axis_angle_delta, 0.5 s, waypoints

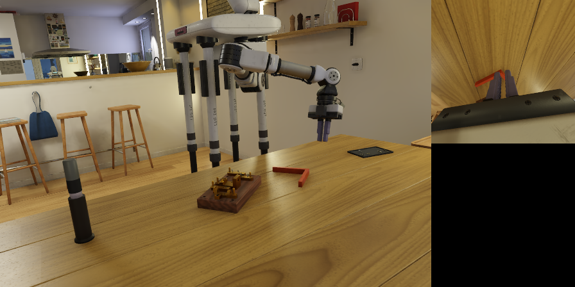R 676 -27 116, 13 -29 -95, 96 26 5, 10. Base. Camera 1423 -922 399, -84 49 -24, 52 85 -7

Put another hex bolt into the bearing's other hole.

position: 1.5 17.9 -0.1; rotation: -0.46 -0.32 0.83 35.3
base: 0.0 0.0 0.0
